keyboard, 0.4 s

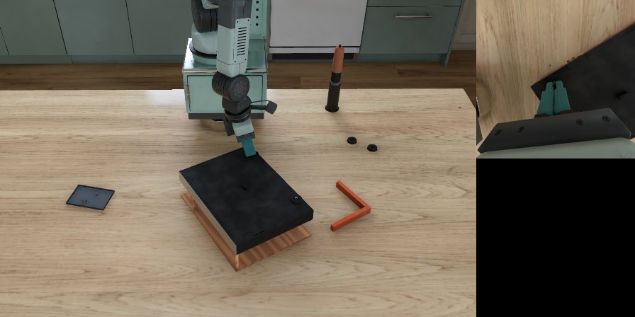R 22 912 1126, 22 98 4, 17 0 -99, 6. Camera 1033, -1 64 77, 100 1 0

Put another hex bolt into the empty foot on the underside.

> f2 x6
